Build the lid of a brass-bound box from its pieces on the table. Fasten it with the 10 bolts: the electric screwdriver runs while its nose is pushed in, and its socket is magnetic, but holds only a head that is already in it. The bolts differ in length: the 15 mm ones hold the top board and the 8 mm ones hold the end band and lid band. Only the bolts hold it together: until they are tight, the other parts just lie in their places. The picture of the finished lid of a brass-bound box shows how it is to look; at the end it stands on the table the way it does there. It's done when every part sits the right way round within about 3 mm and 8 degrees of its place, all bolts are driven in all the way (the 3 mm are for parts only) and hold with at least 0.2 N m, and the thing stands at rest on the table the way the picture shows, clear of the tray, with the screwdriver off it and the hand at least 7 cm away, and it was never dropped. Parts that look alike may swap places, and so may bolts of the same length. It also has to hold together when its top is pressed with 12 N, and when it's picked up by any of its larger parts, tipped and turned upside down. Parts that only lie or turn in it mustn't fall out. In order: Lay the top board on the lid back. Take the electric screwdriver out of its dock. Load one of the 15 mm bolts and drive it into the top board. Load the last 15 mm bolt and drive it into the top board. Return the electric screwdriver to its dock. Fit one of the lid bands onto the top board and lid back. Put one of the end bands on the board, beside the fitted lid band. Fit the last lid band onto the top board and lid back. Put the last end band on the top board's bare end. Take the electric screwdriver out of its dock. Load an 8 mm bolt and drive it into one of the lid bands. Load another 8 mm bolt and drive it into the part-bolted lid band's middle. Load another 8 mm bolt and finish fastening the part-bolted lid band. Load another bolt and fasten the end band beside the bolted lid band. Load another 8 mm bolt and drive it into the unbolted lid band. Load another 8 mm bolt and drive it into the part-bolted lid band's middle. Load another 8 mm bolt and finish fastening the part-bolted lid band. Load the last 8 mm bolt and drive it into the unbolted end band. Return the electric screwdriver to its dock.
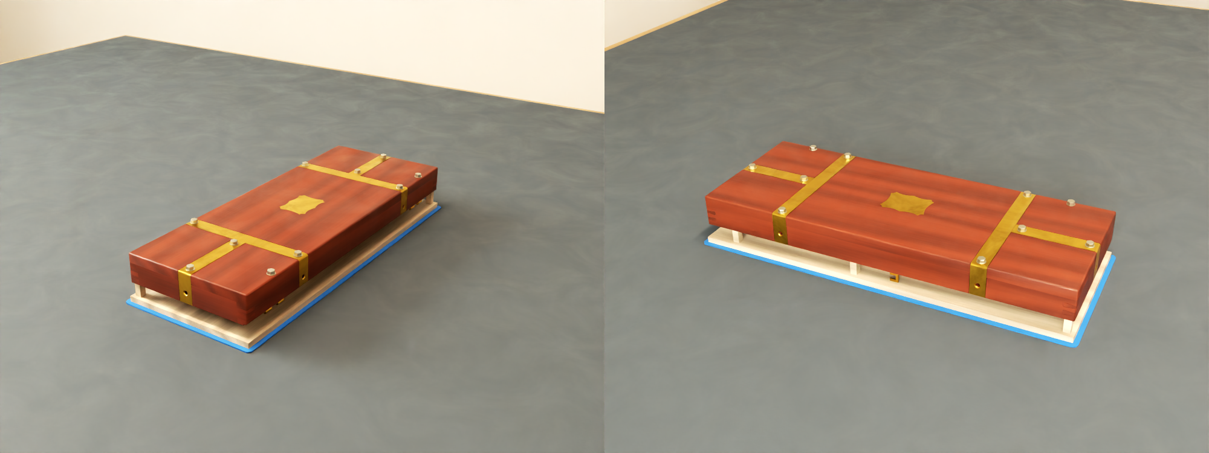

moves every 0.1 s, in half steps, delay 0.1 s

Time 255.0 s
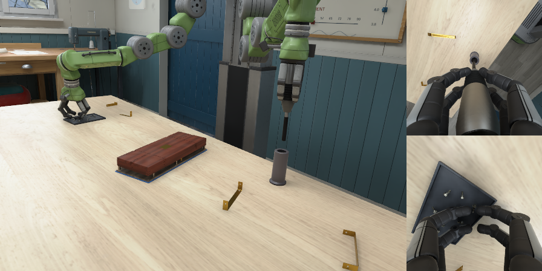C519 R367600598495598518401493510008t518488631i518512631m482512630r482488630e434526629 L561540464500600500533500594012t519515644i518487644m482487645r482515644e555502537

Rt500505500i500495500 Li502524488m502525487r502474486
Rt500505500i500495500m500495500r500505500 Li502524488m502525487r502474486
Rt500500499i500499500m500499500r500501500 Li502524488m502525487r502474486
Rt500501498i500497498m500497498r500503498 Li502524488m502525487r502474487
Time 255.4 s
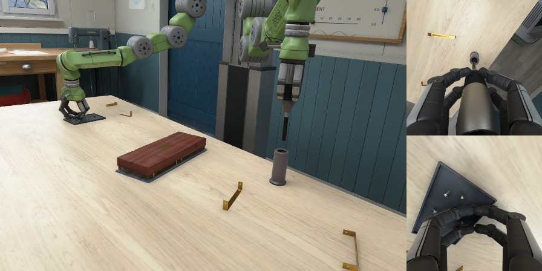C519 R367600598495598518401493510000t518493631i518507631m482507631r482493631e434526629 L561540464500600500533500594012t519515644i518487644m482487645r482515644e555502537

Li502524488m502525487r502474487
Rt500502499i500496498m500496498r500503498 Li502524488m502525487r502474486
Rm500497499 Li502524488m502525487r502474486
Li502524488m502525487r502474486
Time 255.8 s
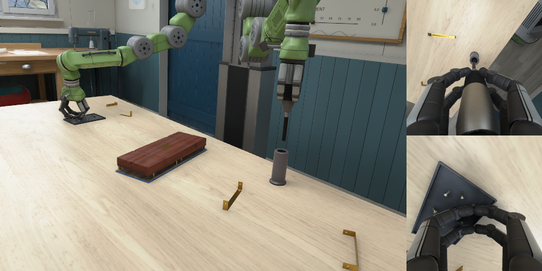C519 R367600598495598518401493510000t518493630i518506631m482507630r482494630e434526629 L561540464500600500533500594012t519515644i518487644m482487645r482515644e555502537

Li502524488m502525487r502474487
Li502524488m502525487r502474487
Li502524488m502525487r502474486
Li502524488m502525487r502474486
Li502524488m502525487r502474486
Li502524488m502525487r502474487
Li502524488m502525487r502474487
Li502524488m502525487r502474487
Li502524488m502525487r502474486
Li502524488m502525487r502474486
Li502524488m502525487r502474487
Li502524488m502525487r502474487
Li502524488m502525487r502474487
Li502524488m502525487r502474486
Li502524488m502525487r502474486
Li502524488m502525487r502474487
Li502524488m502525487r502474487
Li502524488m503525487r502474487
Li503524488m503525487r502474486
Li503524487m503525487r502474486
Li503524487m503525487r503474486
Li503524488m503525487r503474487
Li503524488m503525487r503474487
Li503524488m503525487r503474486
Li503524487m503525487r503474486
Li503524487m503525487r503474486
Li503524488m503525487r503474487
Li503524488m503525487r503474487
Li503524487m503525487r503474486
Li503524487m503525487r503474486
Ri500497499 Li503524487m503525487r503474486
Li503524488m503525487r503474487
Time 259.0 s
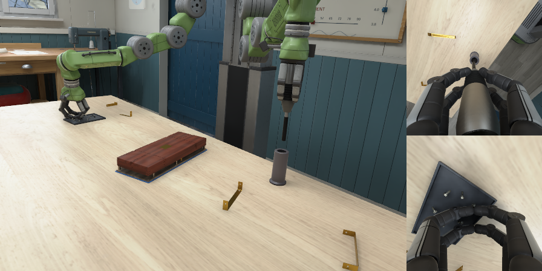C519 R367600598495598518401493510000t518493630i518506631m482506630r482494630e434526629 L561540464500600500533500594012t519515644i518487644m482487645r482515644e555502537

Li503524488m503525487r503474487
Ri500497498 Li503524487m503525487r503474486
Li503524487m503525487r503474486
Li503524487m503525487r503474486
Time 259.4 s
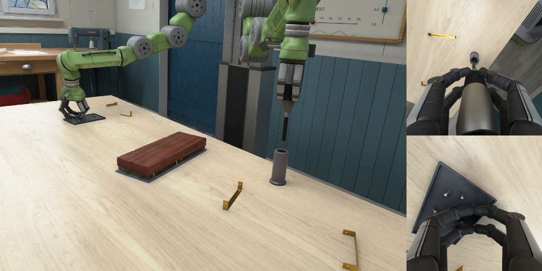C519 R367600598495598518401493510000t518493630i518506631m482506630r482494630e434526629 L561540464500600500533500594012t519515644i518487644m482487645r482515644e555502537

Li503524488m503525487r503474487
Li503524488m503525487r503474487
Li503524487m503525487r503474486
Li503524487m503525487r503474486
Li503524487m503525487r503474486
Li503524488m503525487r503474487
L493496502502502501500i503524488m503525487r503474487
L483498501503502503500i503524487m503525487r503474486
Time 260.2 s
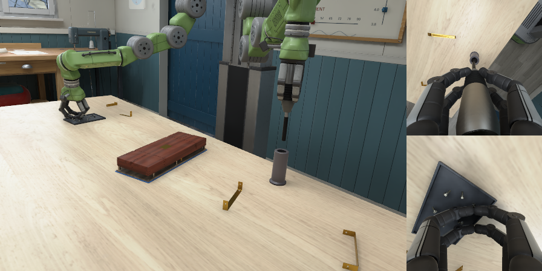C519 R367600598495598518401493510000t518493630i518506631m482506630r482494630e434526629 L561540464500600500533500594012t519515644i518487644m482487645r482515644e555502537

R500494503 L466502500503504505500i503524487m503525487r503474486
R502488501 L444506497508506509500i503524487m503525487r503474486
R507480498496498499500 L427510495511508512500i503524488m503525487r503474487
R516470490493494496500 L419510496511508512500i503524488m503525487r503474486
